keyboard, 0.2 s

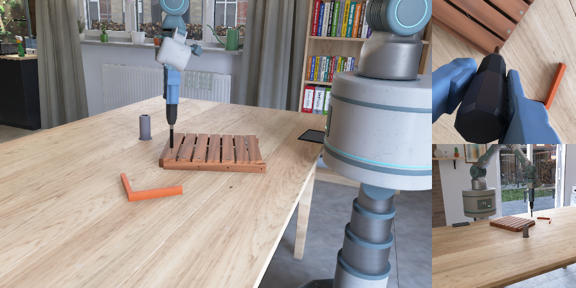R -112 198 961, -2 100 -2, 29 -1 -96, 29. Base. Camera 405, 1 32 95, 100 -3 0

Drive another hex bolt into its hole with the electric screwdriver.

> a7 f2 s3 x29
